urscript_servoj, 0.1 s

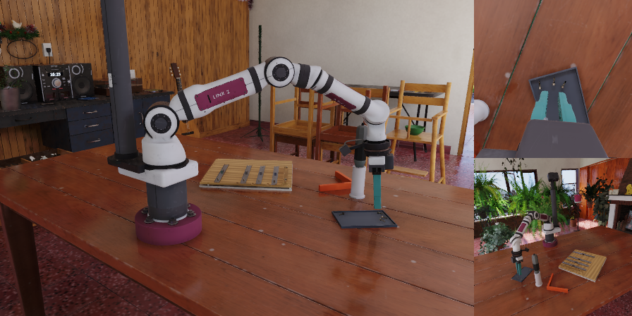R joints 44 63 56 -21 65 10, 394 -401 48, 4 -10 -99, -94 -34 0, 16. Camera -596 -710 457, 75 60 -28, 63 -78 -1
servoj([0.7756, 1.0995, 0.9798, -0.3592, 1.1362, 0.1724])
rq_move(203)

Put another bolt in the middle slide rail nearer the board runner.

servoj([0.7749, 1.0967, 0.9858, -0.3591, 1.1285, 0.1768])
